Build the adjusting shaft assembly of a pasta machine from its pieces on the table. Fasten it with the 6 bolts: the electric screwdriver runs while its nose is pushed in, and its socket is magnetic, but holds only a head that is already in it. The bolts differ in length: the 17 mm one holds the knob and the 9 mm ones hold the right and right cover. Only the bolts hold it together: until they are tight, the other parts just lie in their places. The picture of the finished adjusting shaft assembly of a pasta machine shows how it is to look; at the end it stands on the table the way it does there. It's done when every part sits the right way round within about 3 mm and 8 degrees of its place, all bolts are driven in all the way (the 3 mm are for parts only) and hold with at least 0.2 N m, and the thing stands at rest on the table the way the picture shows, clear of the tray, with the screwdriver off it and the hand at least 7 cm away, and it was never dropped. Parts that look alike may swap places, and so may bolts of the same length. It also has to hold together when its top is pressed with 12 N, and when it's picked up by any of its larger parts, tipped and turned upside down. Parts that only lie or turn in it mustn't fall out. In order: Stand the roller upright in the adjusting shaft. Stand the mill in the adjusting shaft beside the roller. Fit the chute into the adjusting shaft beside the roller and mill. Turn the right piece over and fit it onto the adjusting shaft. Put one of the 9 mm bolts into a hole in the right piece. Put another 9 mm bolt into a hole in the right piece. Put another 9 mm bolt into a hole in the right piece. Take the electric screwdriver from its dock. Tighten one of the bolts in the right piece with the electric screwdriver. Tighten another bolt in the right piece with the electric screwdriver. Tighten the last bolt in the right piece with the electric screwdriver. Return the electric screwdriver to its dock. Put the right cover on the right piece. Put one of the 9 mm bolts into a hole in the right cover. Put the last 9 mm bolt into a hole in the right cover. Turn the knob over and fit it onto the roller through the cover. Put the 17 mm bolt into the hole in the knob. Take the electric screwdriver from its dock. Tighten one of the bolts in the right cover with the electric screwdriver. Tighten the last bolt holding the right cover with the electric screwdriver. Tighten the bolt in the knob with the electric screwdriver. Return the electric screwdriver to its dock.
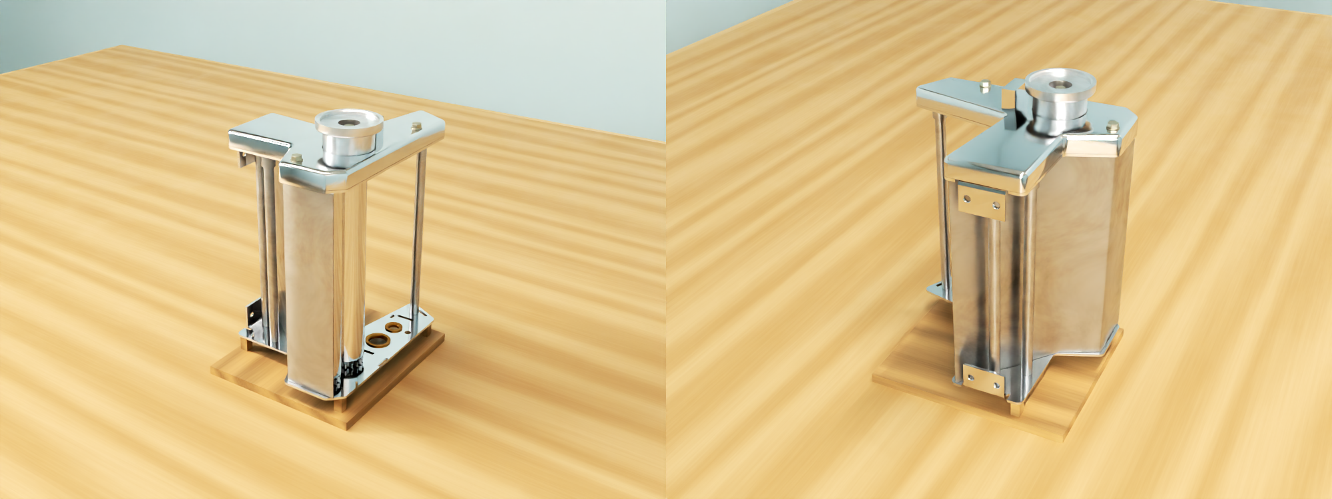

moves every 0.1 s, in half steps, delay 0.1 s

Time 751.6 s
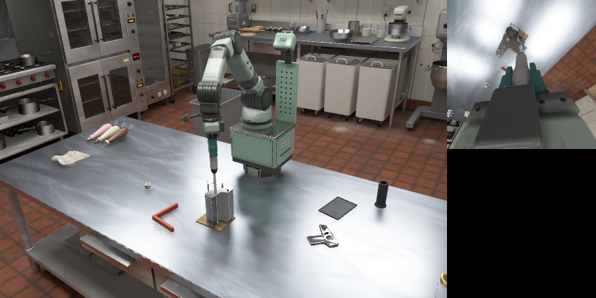C525 R484653568500600500513500401034e502569644

R496488500
R492482498
R487482495
R489488496
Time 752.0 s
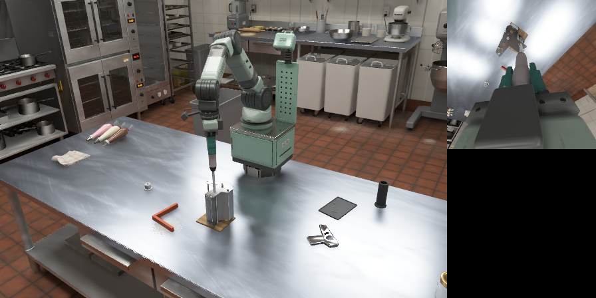C525 R482651568500600500513500401034e502568644

R489492496
hold
hold
hold
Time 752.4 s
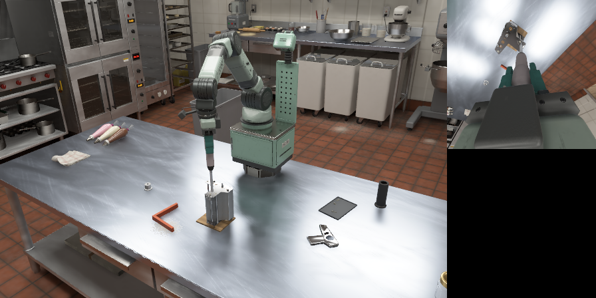C525 R481650567500600500513500401034e501569643

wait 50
R498500499
R497500498
R494502499
R491502499
hold
